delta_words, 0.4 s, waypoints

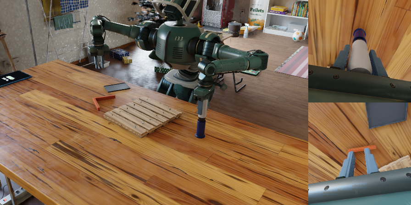R -302 648 1719, 1 100 0, 90 -1 43, 23. L 238 689 1284, 0 100 0, -59 0 -81, 43. Base. Camera 1592, 1 45 89, 100 -2 0

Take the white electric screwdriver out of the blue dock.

L up 1 close 42
